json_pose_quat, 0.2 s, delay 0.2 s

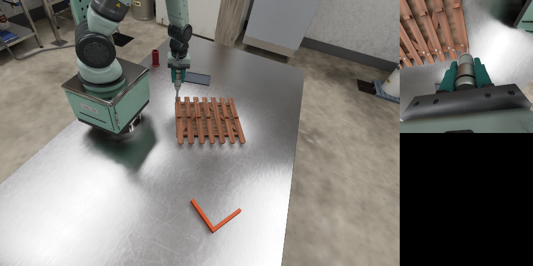R 188 223 157, 1 1 -100, -88 -47 -1, 33. Camera 527 -560 773, -16 64 -75, 92 37 12
{"arm": {"position": [0.188, 0.223, 0.157], "rotation": [0.004, -0.857, 0.516, -0.001], "gripper": 0.033}}

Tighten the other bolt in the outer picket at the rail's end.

{"arm": {"position": [0.188, 0.223, 0.153], "rotation": [0.004, -0.856, 0.516, 0.001], "gripper": 0.023}}
